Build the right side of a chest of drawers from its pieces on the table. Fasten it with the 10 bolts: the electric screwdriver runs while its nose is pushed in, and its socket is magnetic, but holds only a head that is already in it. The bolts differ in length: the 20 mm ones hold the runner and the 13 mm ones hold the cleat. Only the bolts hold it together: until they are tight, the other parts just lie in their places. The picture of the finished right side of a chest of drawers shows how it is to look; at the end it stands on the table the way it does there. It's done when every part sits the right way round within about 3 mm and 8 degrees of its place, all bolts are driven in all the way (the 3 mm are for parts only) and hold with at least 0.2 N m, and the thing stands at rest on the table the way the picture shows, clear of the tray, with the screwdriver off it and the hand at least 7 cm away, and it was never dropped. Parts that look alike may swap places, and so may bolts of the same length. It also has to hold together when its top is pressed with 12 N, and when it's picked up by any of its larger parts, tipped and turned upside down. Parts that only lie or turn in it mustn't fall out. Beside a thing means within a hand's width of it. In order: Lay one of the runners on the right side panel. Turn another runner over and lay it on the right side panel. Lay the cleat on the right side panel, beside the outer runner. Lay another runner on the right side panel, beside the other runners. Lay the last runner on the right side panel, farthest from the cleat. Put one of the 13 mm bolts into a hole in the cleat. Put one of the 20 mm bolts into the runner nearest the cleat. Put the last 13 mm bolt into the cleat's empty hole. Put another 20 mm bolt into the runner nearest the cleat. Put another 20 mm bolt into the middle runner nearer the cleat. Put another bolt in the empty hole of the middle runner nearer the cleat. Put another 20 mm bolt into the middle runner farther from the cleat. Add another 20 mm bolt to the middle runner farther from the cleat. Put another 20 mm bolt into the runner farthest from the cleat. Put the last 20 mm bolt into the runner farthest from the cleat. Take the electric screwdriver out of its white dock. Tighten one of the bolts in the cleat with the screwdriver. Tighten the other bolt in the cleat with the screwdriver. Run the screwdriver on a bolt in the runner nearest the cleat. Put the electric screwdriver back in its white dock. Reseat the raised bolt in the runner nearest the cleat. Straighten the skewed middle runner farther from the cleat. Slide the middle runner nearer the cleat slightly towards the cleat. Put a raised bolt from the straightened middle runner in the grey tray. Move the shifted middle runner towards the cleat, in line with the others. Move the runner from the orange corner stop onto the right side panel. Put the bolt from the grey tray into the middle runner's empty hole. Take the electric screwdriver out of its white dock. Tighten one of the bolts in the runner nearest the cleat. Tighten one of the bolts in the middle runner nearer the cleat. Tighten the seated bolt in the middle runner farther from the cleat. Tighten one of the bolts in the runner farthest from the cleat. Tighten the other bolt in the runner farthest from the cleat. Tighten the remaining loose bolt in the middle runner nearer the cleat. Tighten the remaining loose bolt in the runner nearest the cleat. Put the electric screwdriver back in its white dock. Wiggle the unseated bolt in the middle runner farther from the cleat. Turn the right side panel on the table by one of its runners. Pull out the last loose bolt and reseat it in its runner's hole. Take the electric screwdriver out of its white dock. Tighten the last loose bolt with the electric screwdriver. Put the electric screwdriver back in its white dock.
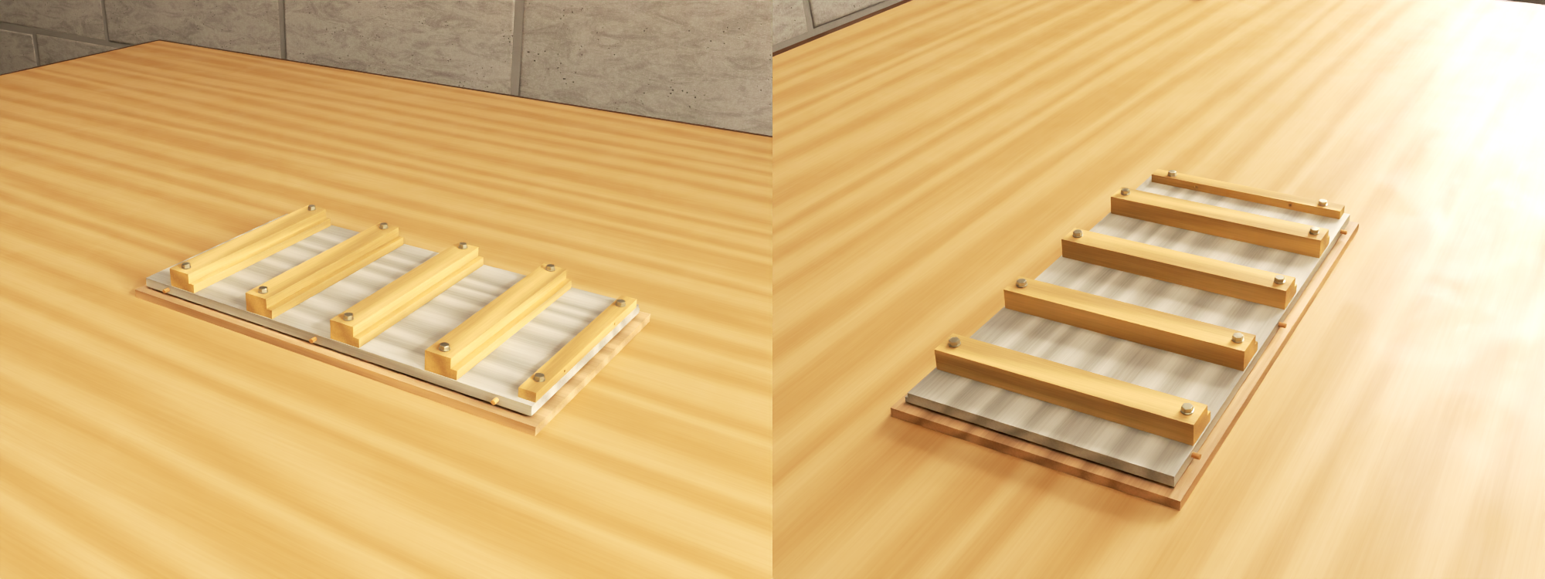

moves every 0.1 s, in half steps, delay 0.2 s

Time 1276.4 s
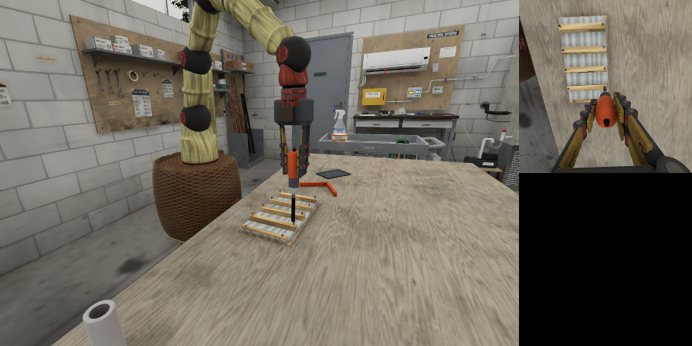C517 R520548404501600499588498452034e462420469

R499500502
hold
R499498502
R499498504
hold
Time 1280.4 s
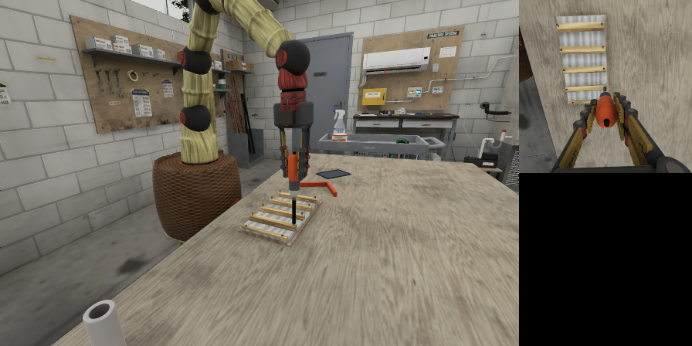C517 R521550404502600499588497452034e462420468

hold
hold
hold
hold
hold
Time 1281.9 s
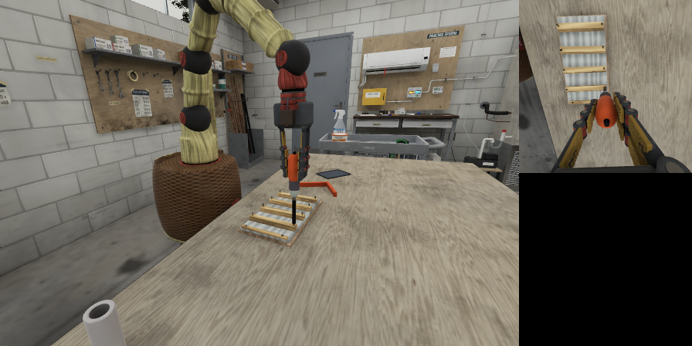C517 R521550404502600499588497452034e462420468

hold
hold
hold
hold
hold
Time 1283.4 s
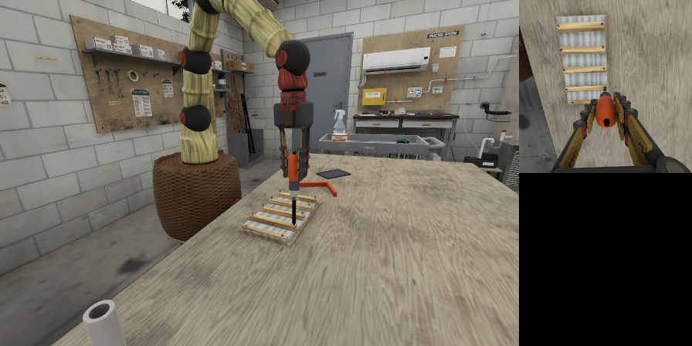C517 R521550404502600499588497452034e462420468

hold
hold
hold
hold
hold
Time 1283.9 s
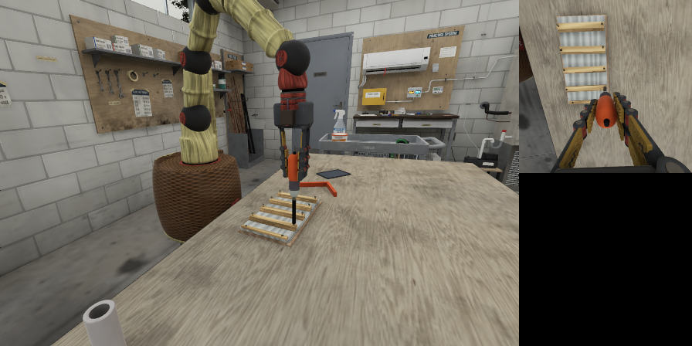C517 R521550404502600499588497452034e462420468

hold
hold
hold
R497504503
hold
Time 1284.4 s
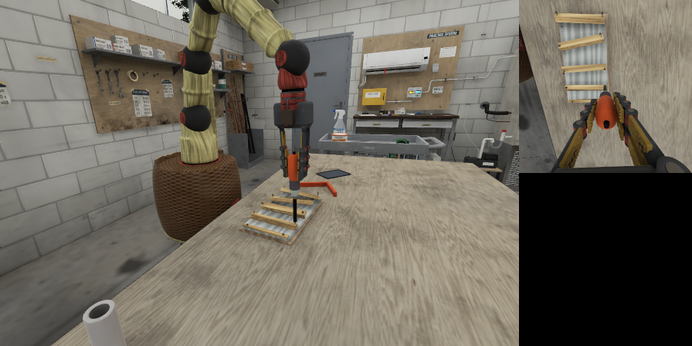C517 R521550404503600499588497452034e462420468

R499506504
hold
R497506503
hold
R497506503
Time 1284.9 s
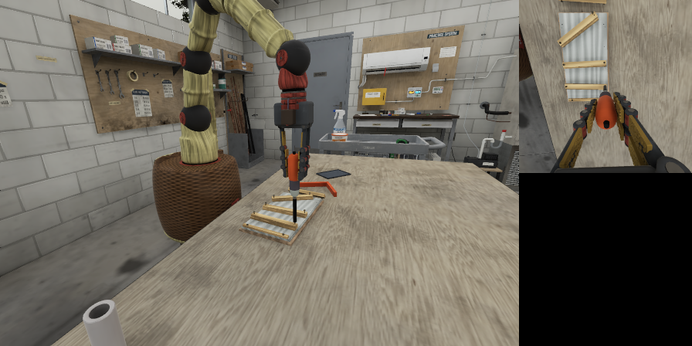C517 R521550404502600499588497453034e463420468

hold
hold
R497506503
hold
R497508503
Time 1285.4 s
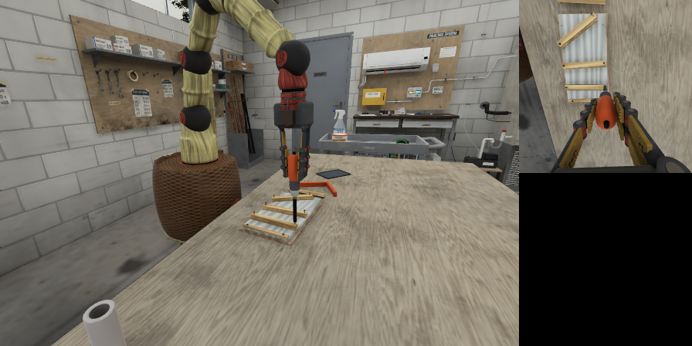C517 R521550404502600499588497452034e463421468

hold
hold
hold
R497508501
hold
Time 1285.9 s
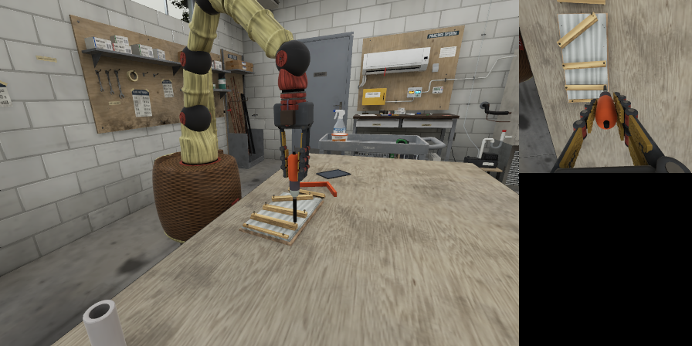C517 R521550404502600499588497452034e463421468

hold
hold
R497508503
R497510503
hold
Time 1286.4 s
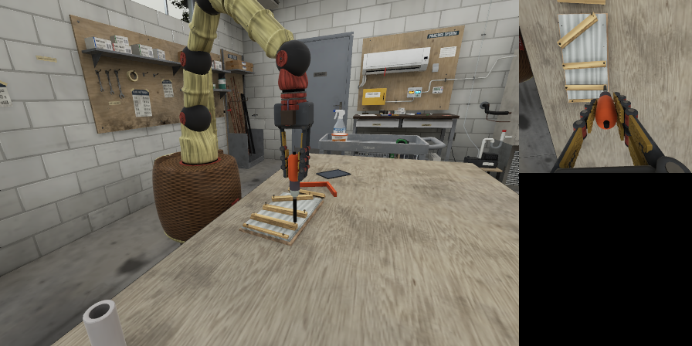C517 R521550404502600499588498452034e463421468

hold
hold
hold
R497512503
hold
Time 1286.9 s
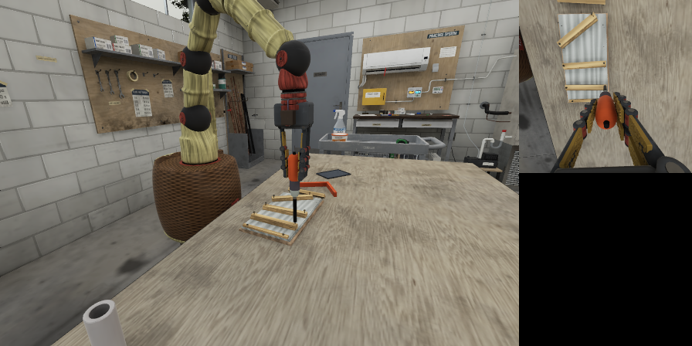C517 R521550404502600499588498452034e463421468

hold
hold
R497514503
hold
hold
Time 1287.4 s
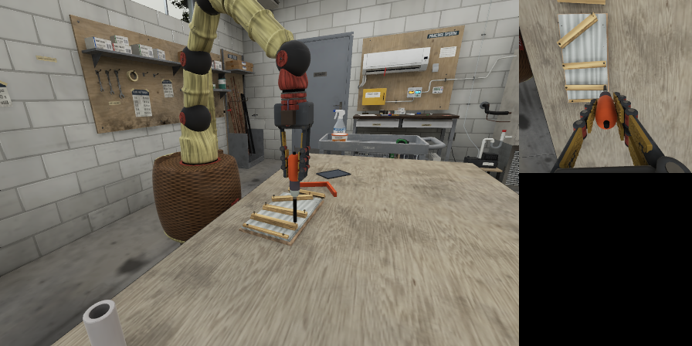C517 R521550404502600499588497452034e463421468

hold
hold
R497516503
hold
hold
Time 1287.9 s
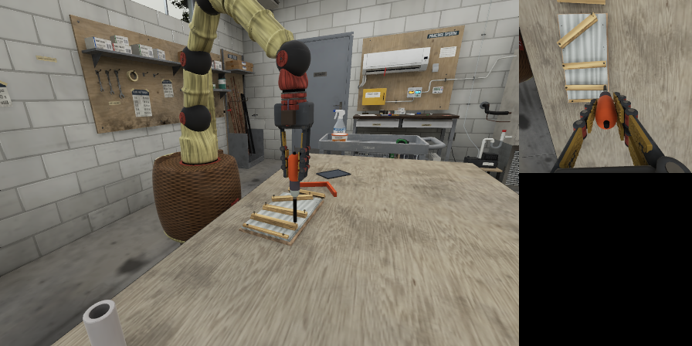C517 R521550404502600499588498452034e463421468

hold
hold
hold
R497518503
hold
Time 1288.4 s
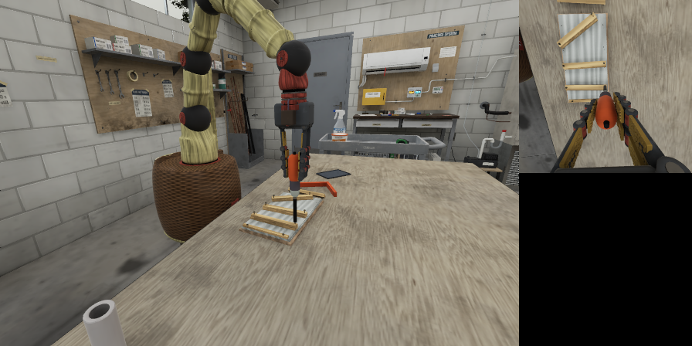C517 R521550404502600499588498452034e463421468

hold
hold
hold
hold
hold
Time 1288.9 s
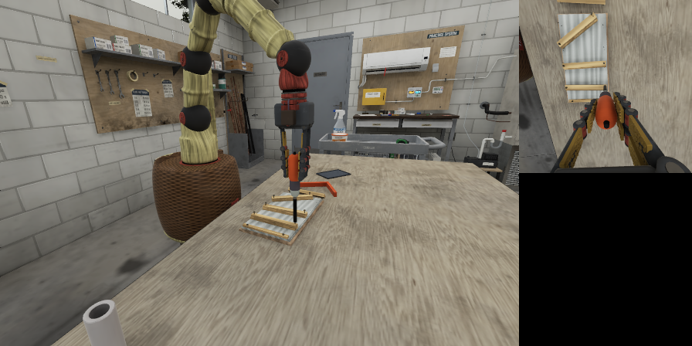C517 R521550404502600499588498452034e463421468

hold
hold
hold
hold
hold
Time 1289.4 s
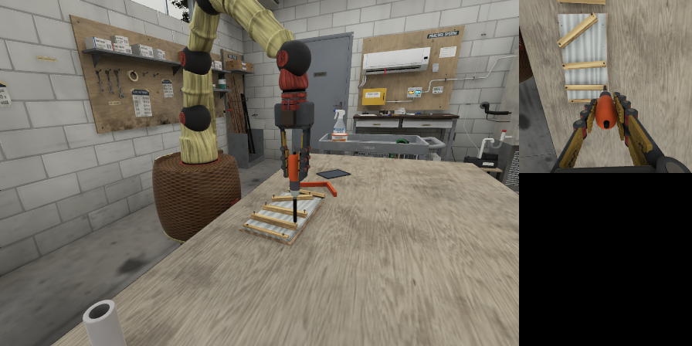C517 R521550404502600499588498452034e463421468

hold
hold
hold
hold
hold
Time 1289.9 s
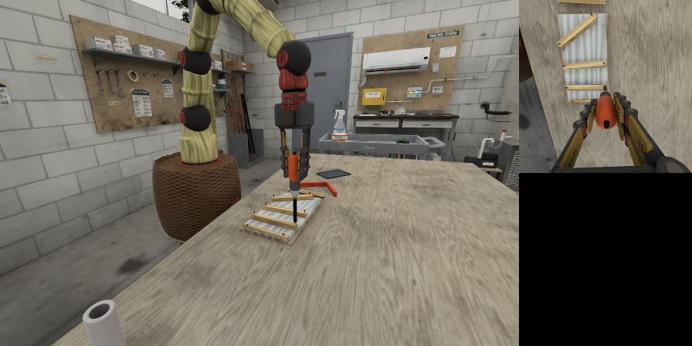C517 R521550404502600499588498452034e463421468

hold
hold
hold
hold
hold
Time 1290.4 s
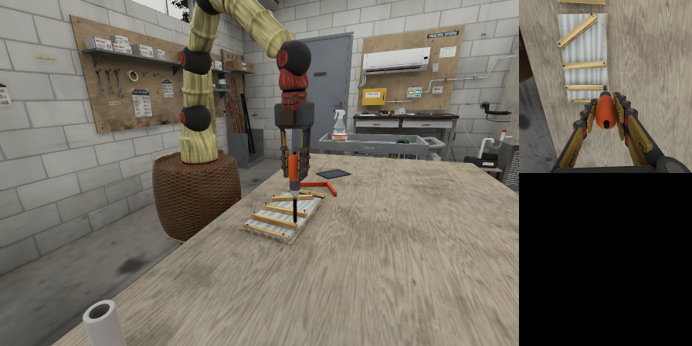C517 R521550404502600499588498452034e463421468

R495518502
hold
hold
hold
hold
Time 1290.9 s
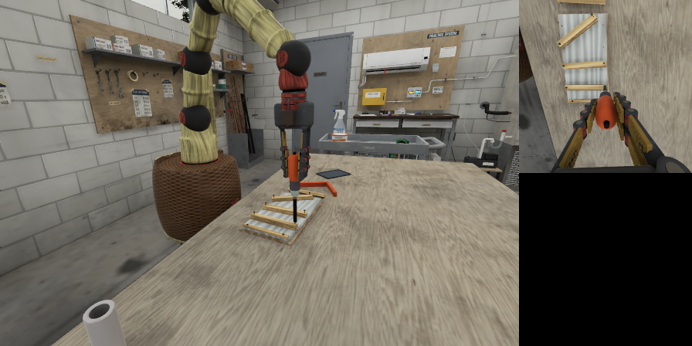C517 R521550404502600499588498452034e463421468

hold
hold
hold
hold
hold
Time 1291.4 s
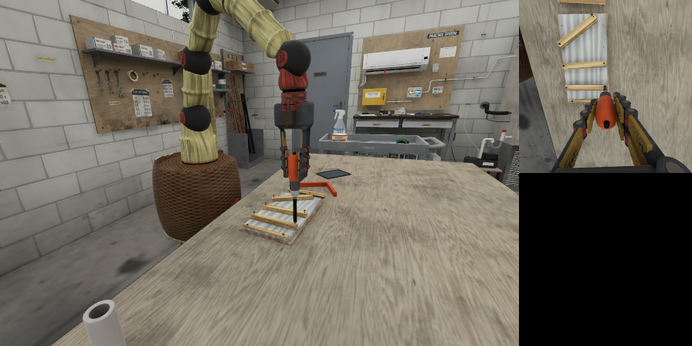C517 R521550404502600499588498452034e463421468

hold
hold
hold
hold
hold
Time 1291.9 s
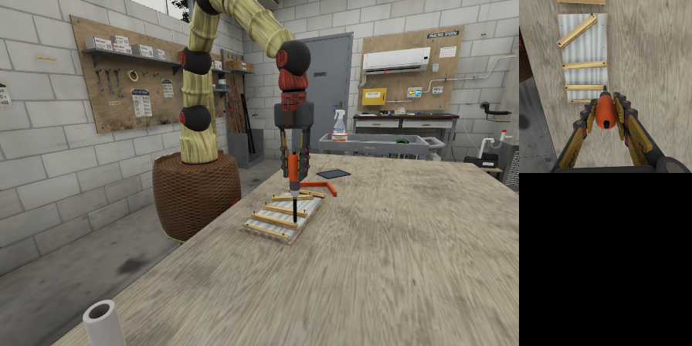C517 R521550404502600499588498452034e463421468

hold
hold
hold
hold
hold
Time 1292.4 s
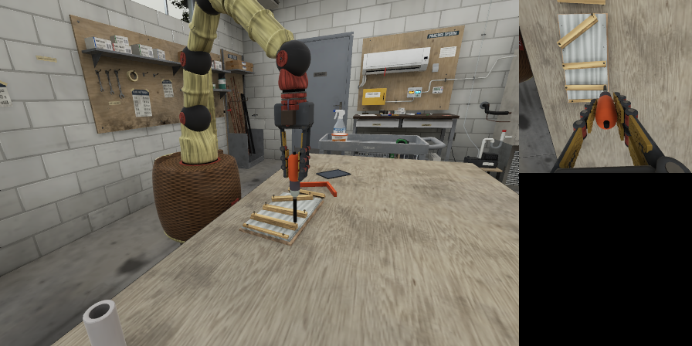C517 R521550404502600499588498452034e463421468

hold
hold
hold
hold
hold
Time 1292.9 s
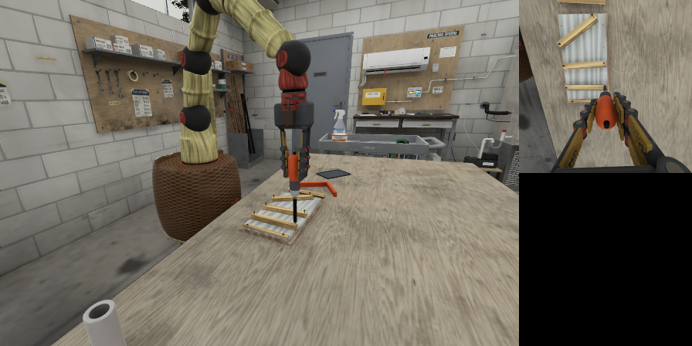C517 R521550404502600499588498452034e463421468

hold
hold
hold
hold
hold
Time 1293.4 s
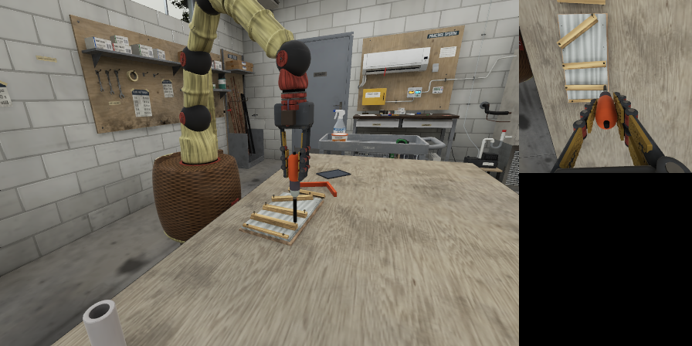C517 R521550404502600499588498452034e463421468

hold
hold
hold
hold
hold
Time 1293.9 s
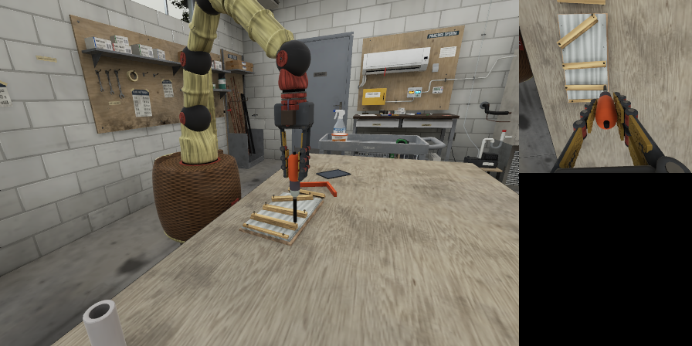C517 R521550404502600499588498452034e463421468

hold
hold
hold
hold
hold
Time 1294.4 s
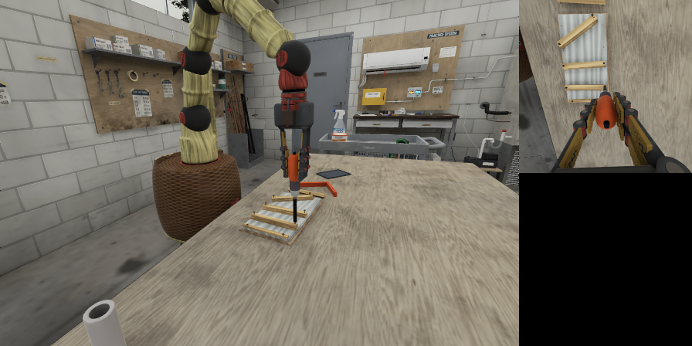C517 R521550404502600499588498452034e463421468

hold
hold
hold
hold
hold
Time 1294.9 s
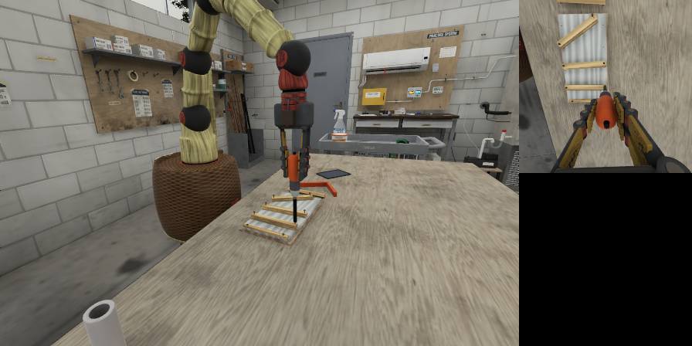C517 R521550404502600499588498452034e463421468

hold
hold
hold
hold
hold
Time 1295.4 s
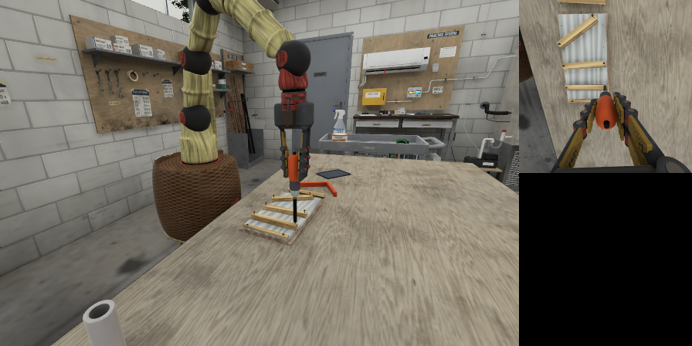C517 R521550404502600499588498452034e463421468

hold
hold
hold
hold
hold
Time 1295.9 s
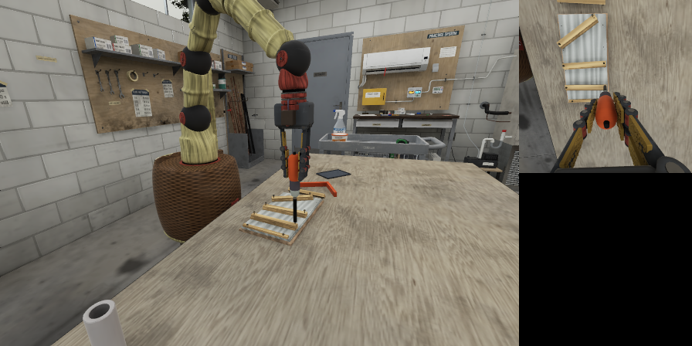C517 R521550404502600499588498452034e463421468

hold
hold
hold
hold
hold
